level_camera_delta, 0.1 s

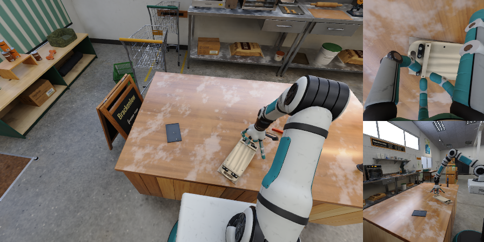R 421 841 505, 0 100 0, -100 0 -3, 28, tips 0 -22 132, 113 -37 129, 13 18 132, -13 18 133, -106 -35 135. Base. Camera 900, 0 78 62, 100 0 0

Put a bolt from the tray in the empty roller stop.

R501498501500513500501t500500500i500501500m500501500r500500500l495498495 B500500500
